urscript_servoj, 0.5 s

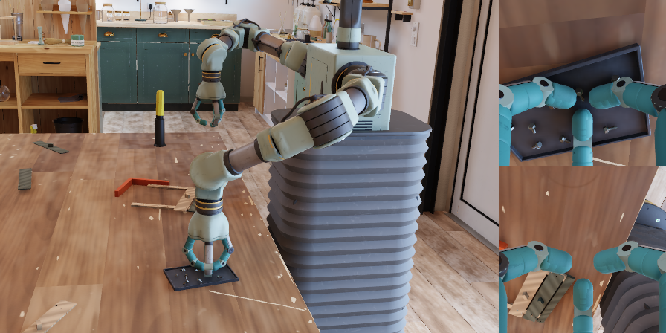R joints 114 62 -114 129 -113 97 52, 374 -292 174, 0 0 -100, -96 29 0, 22, tips 0 -19 133, 17 9 133, -16 10 133. L joints 93 61 -123 96 -111 70 -139, 456 409 2, 0 0 -100, -91 -41 0, 14, tips 0 15 133, 13 -7 133, -13 -8 133. Torso joints 321. Base. Camera 601 1644 644, -18 -94 -30, -98 17 4
servoj([1.9860, 1.0813, -1.9932, 2.2553, -1.9734, 1.6931, 0.9000]) # right
rq_move(216) # right
set_thumb([0.000, -0.019, 0.133]) # right
set_index([0.017, 0.009, 0.133]) # right
set_middle([-0.016, 0.010, 0.133]) # right
servoj([1.6297, 1.0645, -2.1462, 1.6831, -1.9424, 1.2284, -2.4344]) # left
rq_move(230) # left
set_thumb([0.000, 0.015, 0.133]) # left
set_index([0.013, -0.007, 0.133]) # left
set_middle([-0.013, -0.008, 0.133]) # left
set_torso([0.321])
set_base([0.000, 0.000, 0.0000])

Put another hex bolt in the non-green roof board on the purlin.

set_index([0.017, 0.010, 0.133]) # right
set_middle([-0.017, 0.009, 0.132]) # right
servoj([1.6477, 1.0704, -2.1471, 1.6953, -1.9442, 1.2468, -2.4375]) # left
rq_move(255) # left
set_thumb([0.000, 0.004, 0.133]) # left
set_index([0.005, -0.003, 0.133]) # left
set_middle([-0.005, -0.003, 0.133]) # left
set_base([0.000, 0.000, -0.0004])
